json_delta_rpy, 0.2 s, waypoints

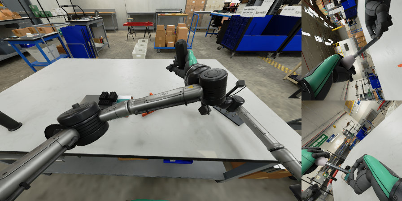R 568 -150 127, -33 94 7, 94 33 0, 0, tips 18 40 106, 19 52 108, 7 44 63, -10 43 56, -22 42 51. L 589 -67 242, 67 68 -30, -74 65 -16, 0, tips 16 -62 116, 22 -47 118, 5 -32 116, -10 -37 75, -23 -36 72. Base. Head 2 29. Camera 202 2 429, 72 2 -69, 3 -100 -1

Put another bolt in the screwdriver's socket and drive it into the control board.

{"right": {"position": {"x": 0.4, "y": -0.3, "z": 0.1}, "rotation": {"roll": -0.3, "pitch": 0.0, "yaw": 0.0}, "thumb": {"thumb_x": 1.1, "thumb_y": 12.8, "thumb_z": -7.2}, "index": {"index_x": 3.0, "index_y": -14.0, "index_z": -11.0}, "middle": {"middle_x": 0.0, "middle_y": 0.0, "middle_z": -0.1}, "ring": {"ring_x": -0.2, "ring_y": -0.2, "ring_z": 0.4}, "little": {"little_x": 0.6, "little_y": -0.8, "little_z": 0.3}}, "left": {"position": {"x": 2.2, "y": -4.9, "z": 4.0}, "rotation": {"roll": 2.1, "pitch": 1.0, "yaw": 0.0}, "grip": 0.01, "thumb": {"thumb_x": 8.5, "thumb_y": -11.7, "thumb_z": -7.1}, "index": {"index_x": -2.9, "index_y": 10.7, "index_z": -6.3}, "middle": {"middle_x": -0.2, "middle_y": 1.3, "middle_z": -0.8}, "ring": {"ring_x": -0.2, "ring_y": -2.3, "ring_z": -9.1}, "little": {"little_x": 1.5, "little_y": -3.0, "little_z": -13.0}}, "base": {"forward": 0.1, "left": -0.5, "turn_left": 0.0}, "head": {"pan": 0.6, "tilt": 0.0}}
